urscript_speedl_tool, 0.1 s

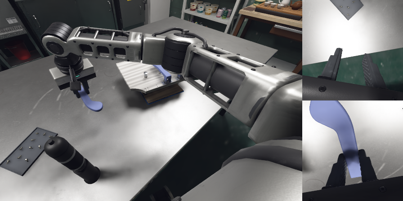R -252 347 352, -17 98 13, -77 -5 -63, 23. L -492 151 101, 0 100 0, 30 0 -96, 38. Base. Head -28 48. Camera 1221, 0 74 67, 100 0 0

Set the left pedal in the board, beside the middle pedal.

speedl(in_tool([-0.022, -0.083, -0.195, 0.05, 0.06, 1.34]), a=5) # right
rq_move(255) # right
speedl(in_tool([0.000, 0.000, 0.000, 0.00, 0.00, 0.00]), a=5) # left
rq_move(168) # left
set_base([0.000, 0.000, 0.00])
set_head([0.00, 0.00])
